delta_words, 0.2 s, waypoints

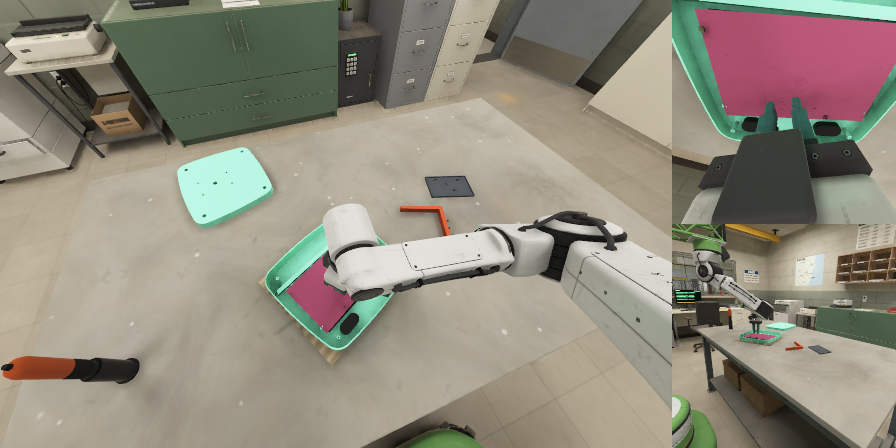R 19 529 187, -1 100 0, 48 1 88, 24. Base. Head -20 56. Camera 1360, 0 83 56, 100 0 0

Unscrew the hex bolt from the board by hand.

R left 23 down 1 near 3 cw 18 B500500500
